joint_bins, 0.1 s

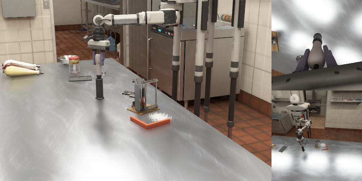R joints -66 97 93 85 87 86 121, 784 241 200, 7 6 -100, 64 -77 0, 35. Torso joints 668. Base. Camera 1283 2102 648, -34 -89 -30, -93 36 -1

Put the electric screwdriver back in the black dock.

128 127 128 128 128 127 128 1 128 128 128 128
